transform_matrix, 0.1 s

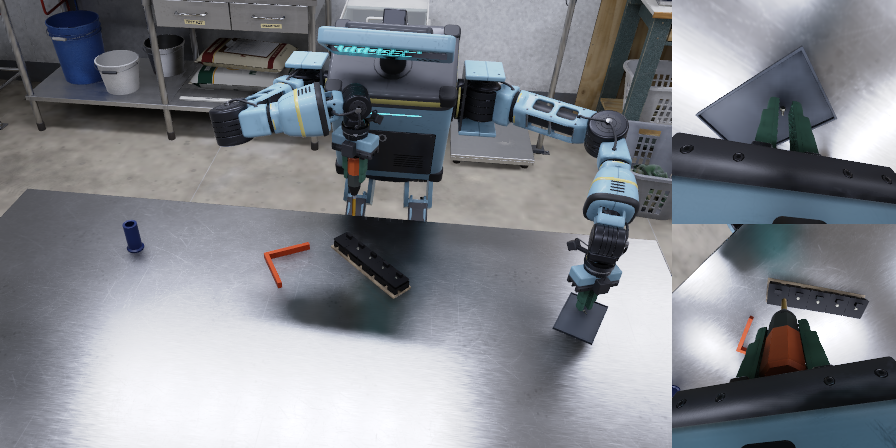R 335 -72 251, 0 0 -100, 35 94 0, 33. L 495 533 24, 0 0 -100, -35 94 0, 13. Base. Camera 1673 74 1133, -78 -11 -61, -14 99 0
right matrix: -0.936 0.352 -0.001 0.335 0.352 0.936 0.002 -0.072 0.002 0.002 -1.000 0.251; gripper: 0.033
left matrix: -0.936 -0.352 -0.005 0.495 -0.352 0.936 0.000 0.533 0.004 0.001 -1.000 0.024; gripper: 0.013
base: 0.000 0.000 0.000

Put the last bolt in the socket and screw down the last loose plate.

right matrix: -0.936 0.352 -0.001 0.335 0.352 0.936 0.002 -0.072 0.001 0.002 -1.000 0.252; gripper: 0.000
left matrix: -0.936 -0.351 -0.005 0.506 -0.351 0.936 -0.001 0.537 0.005 0.001 -1.000 0.030
